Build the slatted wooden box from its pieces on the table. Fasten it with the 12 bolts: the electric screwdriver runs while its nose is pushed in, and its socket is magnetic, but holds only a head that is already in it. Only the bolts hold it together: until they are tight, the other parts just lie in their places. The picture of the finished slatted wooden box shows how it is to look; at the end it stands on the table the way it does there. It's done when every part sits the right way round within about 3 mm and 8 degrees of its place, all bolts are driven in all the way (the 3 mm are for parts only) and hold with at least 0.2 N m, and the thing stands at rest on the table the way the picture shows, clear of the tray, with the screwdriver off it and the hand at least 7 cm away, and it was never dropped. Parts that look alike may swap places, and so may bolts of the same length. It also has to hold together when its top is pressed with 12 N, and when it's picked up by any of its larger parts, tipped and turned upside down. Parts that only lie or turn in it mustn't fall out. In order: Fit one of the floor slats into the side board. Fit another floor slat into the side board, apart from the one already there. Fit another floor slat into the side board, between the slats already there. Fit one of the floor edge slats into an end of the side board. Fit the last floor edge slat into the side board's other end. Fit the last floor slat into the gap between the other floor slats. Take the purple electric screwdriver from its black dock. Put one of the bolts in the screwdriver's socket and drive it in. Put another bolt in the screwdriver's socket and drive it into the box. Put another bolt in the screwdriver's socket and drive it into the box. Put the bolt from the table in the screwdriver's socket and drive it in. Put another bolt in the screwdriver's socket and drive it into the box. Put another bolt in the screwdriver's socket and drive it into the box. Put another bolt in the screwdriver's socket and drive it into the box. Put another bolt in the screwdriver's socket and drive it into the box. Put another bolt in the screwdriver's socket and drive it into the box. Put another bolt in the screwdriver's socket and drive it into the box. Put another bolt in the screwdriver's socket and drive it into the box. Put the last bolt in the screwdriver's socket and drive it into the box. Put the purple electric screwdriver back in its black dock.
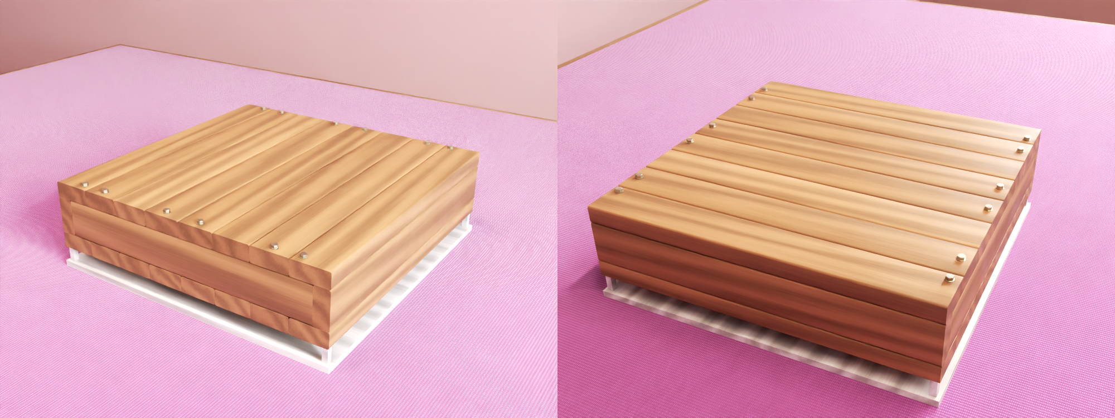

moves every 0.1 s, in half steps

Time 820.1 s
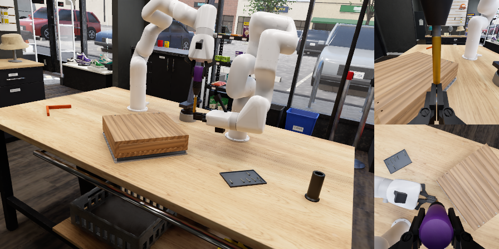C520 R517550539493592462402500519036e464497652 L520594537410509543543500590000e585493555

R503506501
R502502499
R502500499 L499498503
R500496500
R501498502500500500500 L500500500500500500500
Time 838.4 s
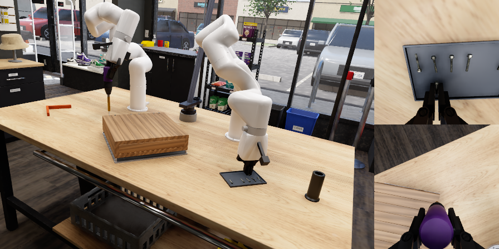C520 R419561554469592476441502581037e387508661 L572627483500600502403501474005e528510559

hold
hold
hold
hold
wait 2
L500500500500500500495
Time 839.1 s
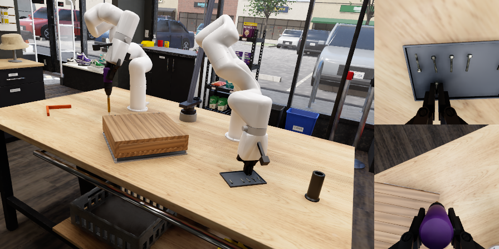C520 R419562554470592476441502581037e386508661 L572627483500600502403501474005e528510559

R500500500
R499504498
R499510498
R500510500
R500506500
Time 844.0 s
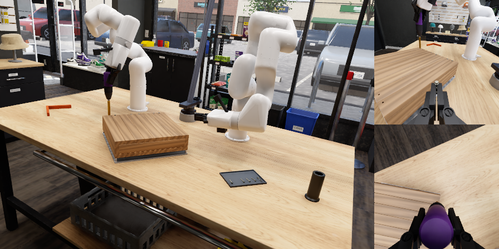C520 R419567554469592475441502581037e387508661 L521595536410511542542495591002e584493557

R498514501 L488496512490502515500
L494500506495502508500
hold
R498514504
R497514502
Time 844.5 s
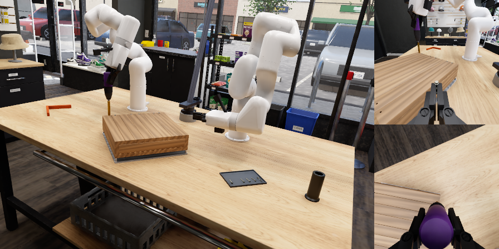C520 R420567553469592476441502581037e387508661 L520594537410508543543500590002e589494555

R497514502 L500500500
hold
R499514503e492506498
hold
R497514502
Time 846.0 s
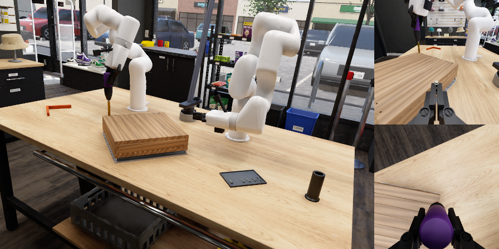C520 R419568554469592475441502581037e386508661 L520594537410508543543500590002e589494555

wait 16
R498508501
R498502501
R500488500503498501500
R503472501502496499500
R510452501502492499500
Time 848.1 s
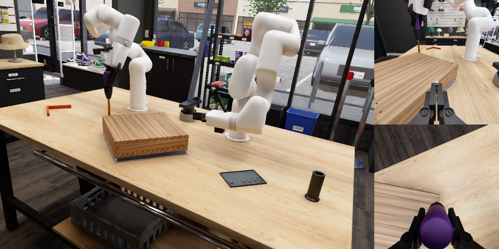C520 R419566553469592475441502580037e386508661 L520594537410508543543500590002e589494555

R518430499503486498500
R527424495503480498500e501498486
R536422490503476498500
R551426488503472498500
R568434489503470498500
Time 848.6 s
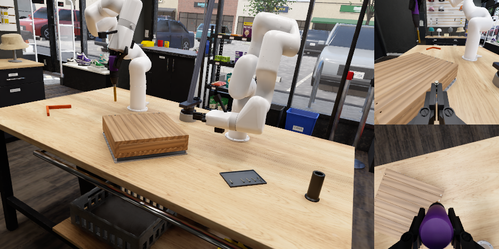C520 R427547552476593473427501568037e388507657 L520594537410508543543500590002e589494555

R578444490503468498500e518488464
R587450489501468497500
R590460487501468497500
R597468486501468497500e532484460
R594478485502468499500
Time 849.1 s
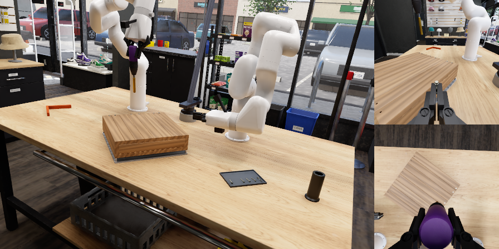C520 R450536549486594470410501544037e395503648 L520594537410508543543500590002e588494555

R593484483499468498500
R591490484499468498500e529492466
R591494484499468498500
R594498485497468499500
R598502487496468498500
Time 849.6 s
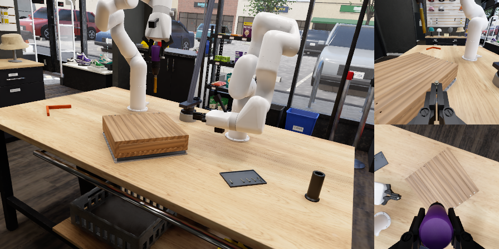C520 R472533546495595468402502520037e404500639 L520594537410508543543500590002e588494555

R597506486496468498500e533496470
R597510486496468498500
R598516487495468499500
R596514488493468500500
R590520490493470500500e532504469
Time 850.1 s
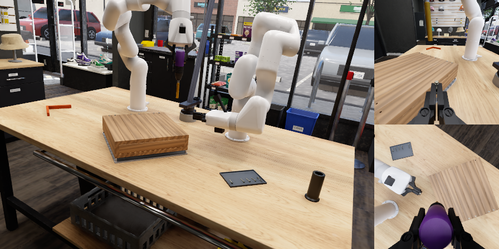C520 R497536542506593465400503491037e416498631 L520594537410508543543500590002e588494555

R584524491493472500500
R568528489495476499500
R555524490495478499500
R534516491496486498500
R520512495499492498500
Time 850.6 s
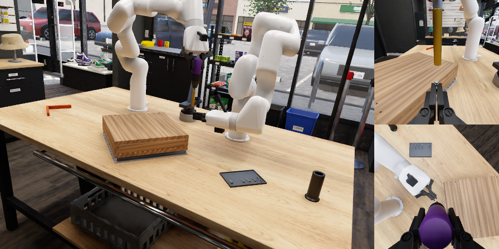C520 R516543540514592463405501468037e422500624 L520594537410508543543500590002e588494555

R510504497499496498500
hold
R500500500
hold
R500498500
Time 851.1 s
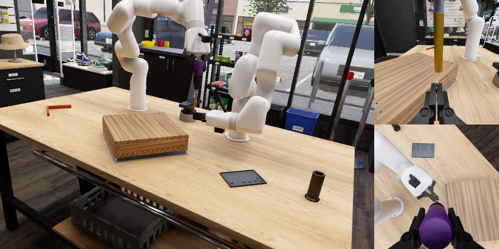C520 R517543539515591462406502466037e422500623 L520594537410508543543500590002e589494555

hold
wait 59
R500504500
R499510498
R497518499
R496518498
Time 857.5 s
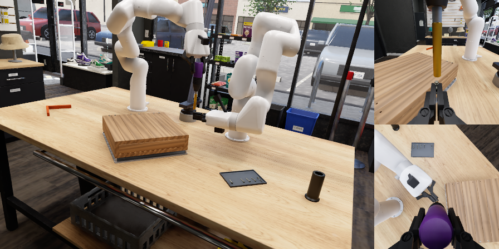C520 R517546539515591463406502466037e422500623 L520594537410508543543500590002e589494555

R497516499
R497510499
R498508501
R500506500
R500506500 L500498500
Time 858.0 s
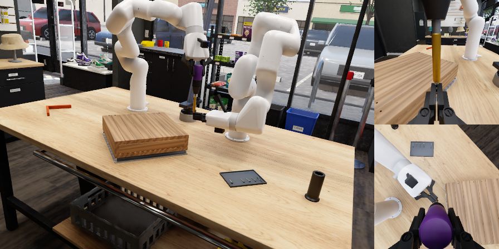C520 R517548539515591462406502466037e421501623 L520595537410508543543500590002e589494555

R500508500
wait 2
R499506498
R500508500
hold
R500510500
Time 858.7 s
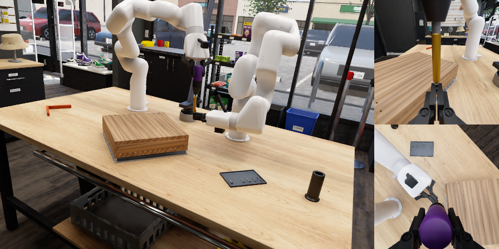C520 R517549539515591462406502466037e421501623 L520595537410508543543500590002e588494555

hold
R501508497
hold
R500508500
R498506501
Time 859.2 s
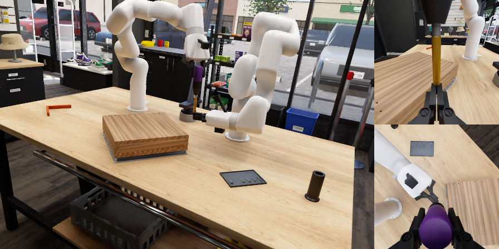C520 R517549539515591462406502466037e421501622 L520595537410508543543500590001e588494555

R498502501
R500498500
R500494500
hold
hold
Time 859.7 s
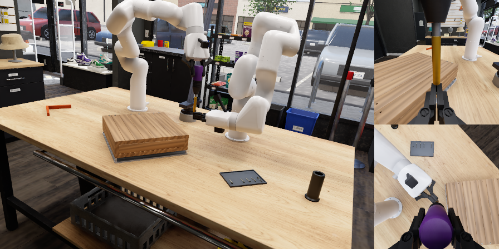C520 R517549539515591462406502466037e421501623 L520594537410508543543500590002e588494555

R500498500
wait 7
Re507492512
Re524480532
Re536470548
R501498502e544470553
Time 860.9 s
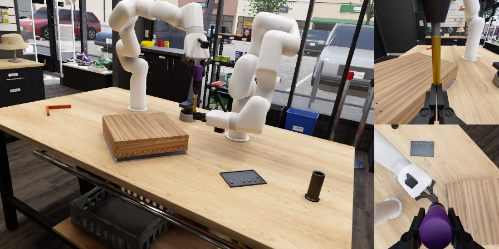C520 R517549539516591463406502466037e425497628 L520594537410508543543500590002e588494555

Re546476552
Re536484539
hold
R500498500
hold
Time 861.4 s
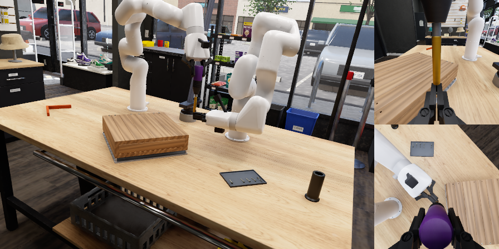C520 R517549539515591462406502466037e432494636 L520594537410508543543500590002e588494555

hold
hold
hold
hold
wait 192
L500500500500500500514
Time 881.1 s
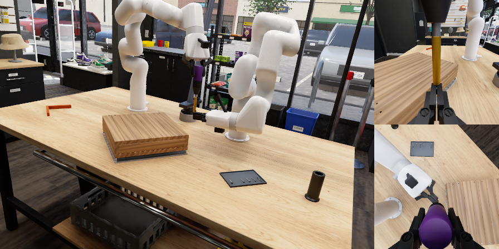C520 R517549539515591462406502466037e432494635 L520594537410508543543500590002e588494555

L500500500500500500504
hold
hold
hold
hold
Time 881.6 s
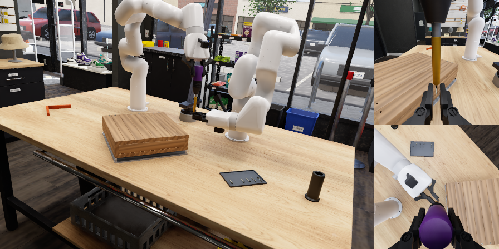C520 R517549539515591462406502466037e432494635 L520594537410508543543500590010e588494555

hold
R500494500 L504500500
R500492500 L510500497
R500482500 L519500489497500499500
R500474500 L529500482493500497500
R500466500 L539502472486500492500
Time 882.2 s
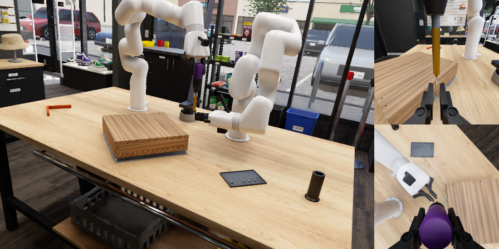C520 R517546539515591462406502466037e432494636 L524594535410509543543501590010e589494556

R500464500 L546504460481502488500
R500470500 L547508450473504483500
R500478500 L544512445466504479500
R500490500 L541518437458508474500
L537522430455510471500
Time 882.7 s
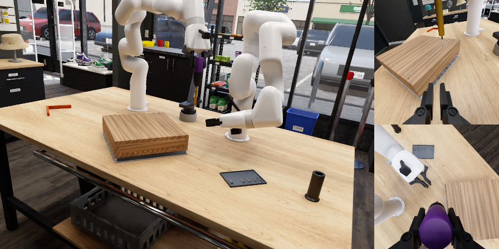C520 R517540539515591462406502466037e432494635 L535597522415535539547518586010e578491562

L531524425454512470500
L527524425455514469500
L525522426455516469500
L525522429457518468503e463502516
L522522428458520465503
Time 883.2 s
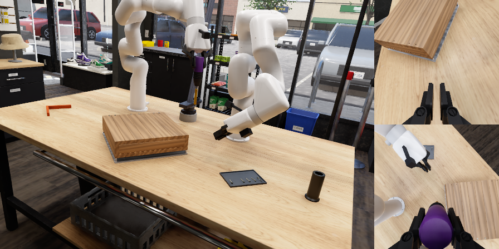C520 R517540539515591462406502466037e432494635 L543603503434570528565534568010e570491566

L521524426459522464503
L521524424462524465503
L521524424465524462494
L522522421466524460500
L519520420468528459500
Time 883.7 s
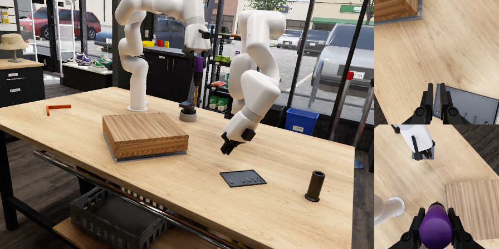C520 R517540539515591462406502466037e432494635 L549609483465593512587527540006e574491562

L519518423470528462500
L516514430474526464500
L514514442479522469500
L513512452482516474500
L509510469489512481500
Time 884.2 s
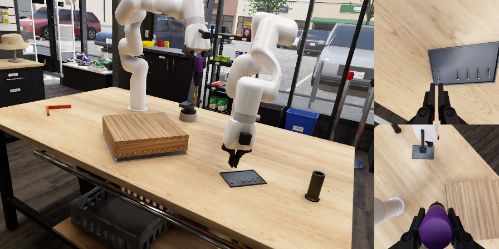C520 R517540539515591462406502466037e432494635 L553613466494600496598506517005e585494552

L505504481492508486500
L505504492
hold
L502500499
hold
hold
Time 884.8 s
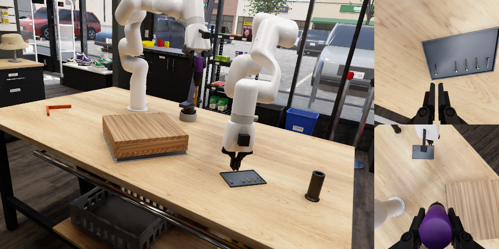C520 R517540539515591462406502466037e432494635 L554613463500600493599501513005e585495550

hold
L500500500
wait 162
R493500504500504500500
R485502507500508500500e506492525
R471506513500514500500
R456510520500520500500
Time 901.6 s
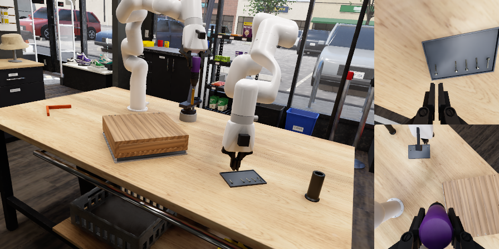C520 R513541540512591461404502474037e432492640 L554613463500600493599501513005e585495550

R437520527500530500500
R420520534500538500500
R410516533500542500500
R410512525501542502500e438510514
R413512504503542501500
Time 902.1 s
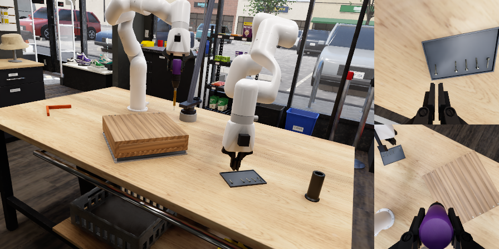C520 R492546547499591459400502507037e416494644 L554613463500600493599501513005e585495550

R421512485503538501500
R430510458500534500500
R434510435500528500500
R442508416500526500500e564488489
R448506410500522500500
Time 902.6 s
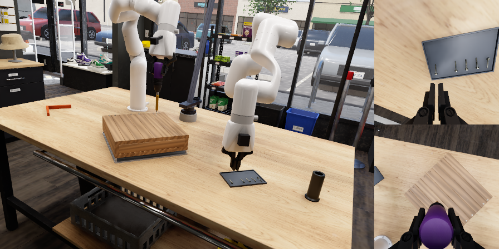C520 R475549532488592462406502534037e422492645 L554613464500600493599501513005e585495550

R454500420498520501500e655492513
R459492429496518500500e676508517
R464490429494516501500
R456506419497518502500
R446510411498520501500
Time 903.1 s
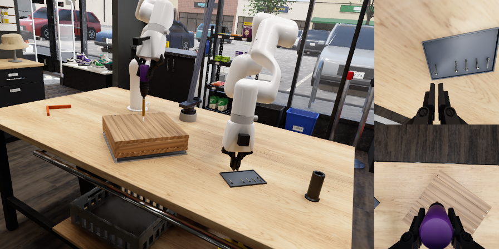C520 R464550513481591464413502549037e458496642 L554613464500600492599501513005e585495550

R446506407498522501500e555554410
R446508407498522501500
R456512419497518499500
R459514433497516499500
R468518451498512501500
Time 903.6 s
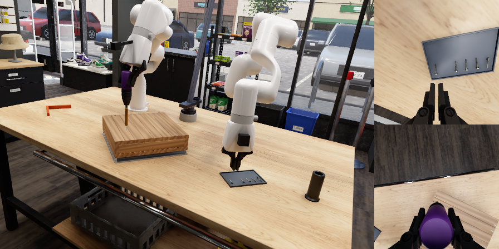C520 R452554492476591467422502563037e466510619 L554613464500600493599501513005e585495550

R478518467498508501500
R489516481
R496512493
R502508499e510504501
R501508502
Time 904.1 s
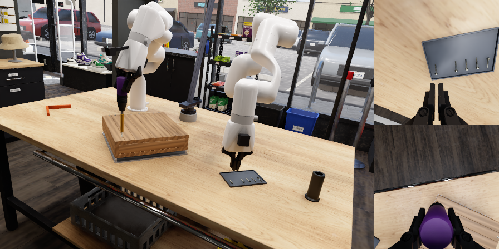C520 R450558488475591468424502565037e466514614 L554613463500600493599501513005e585495550

hold
hold
hold
hold
hold
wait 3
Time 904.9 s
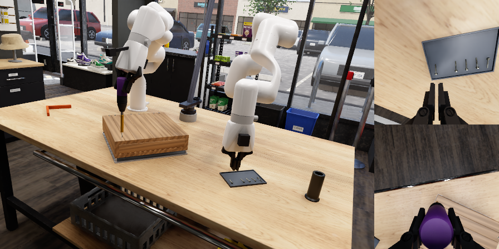C520 R450558488474591467424502565037e466514614 L554613463500600493599501513005e585495550

hold
hold
hold
hold
hold
hold
hold
hold
hold
R500498500
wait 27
